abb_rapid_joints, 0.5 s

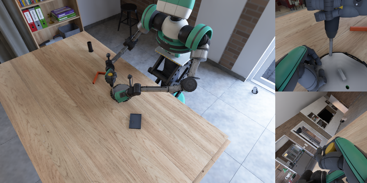R joints 28 27 -26 89 129 -37 -2, 557 -33 958, -11 99 10, 99 10 10, 0, tips 35 64 103, 20 38 68, 5 36 67, -9 32 62, -22 32 59. L joints 53 24 -61 79 63 -43 25, 557 -43 773, -20 -46 -87, -91 41 -1, 3, tips 17 -34 105, 18 -60 108, 6 -43 74, -10 -40 66, -22 -39 60. Torso joints 230. Base. Camera 1036 639 1774, -46 -47 -75, -72 69 1
T_ROB_R: MoveAbsJ [28.1,27.5,-25.9,88.6,128.7,-36.7,-2.5], vmax, fine, tool0;
T_ROB_R: g_MoveTo 0.0;
T_ROB_R: Set_thumb [35.1,63.8,102.8];
T_ROB_R: Set_index [19.8,37.7,67.6];
T_ROB_R: Set_middle [5.2,36.5,67.4];
T_ROB_R: Set_ring [-9.1,32.4,62.3];
T_ROB_R: Set_little [-22.2,31.5,59.3];
T_ROB_L: MoveAbsJ [53.4,23.9,-60.8,78.9,63.1,-43.3,24.6], vmax, fine, tool0;
T_ROB_L: g_MoveTo 2.5;
T_ROB_L: Set_thumb [16.8,-34.0,105.3];
T_ROB_L: Set_index [18.1,-60.1,107.7];
T_ROB_L: Set_middle [6.1,-43.0,74.0];
T_ROB_L: Set_ring [-10.4,-40.3,65.8];
T_ROB_L: Set_little [-21.7,-38.7,60.0];
Set_torso [229.6];
Set_base [0.0,0.0,0.0];

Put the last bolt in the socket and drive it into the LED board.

T_ROB_R: MoveAbsJ [28.6,28.4,-26.6,89.4,128.0,-35.8,-1.0], vmax, fine, tool0;
T_ROB_R: Set_thumb [34.4,65.1,102.0];
T_ROB_R: Set_index [20.8,43.7,56.7];
T_ROB_R: Set_middle [4.7,44.5,60.3];
T_ROB_R: Set_ring [-11.1,44.4,55.2];
T_ROB_R: Set_little [-21.2,41.6,47.6];
T_ROB_L: MoveAbsJ [53.2,23.7,-61.0,78.2,63.3,-43.0,24.0], vmax, fine, tool0;
T_ROB_L: g_MoveTo 4.1;
T_ROB_L: Set_thumb [15.9,-33.0,105.5];
T_ROB_L: Set_index [17.1,-61.0,108.5];
T_ROB_L: Set_middle [5.8,-43.4,73.9];
T_ROB_L: Set_ring [-10.4,-40.2,65.8];
T_ROB_L: Set_little [-21.5,-38.7,59.9];
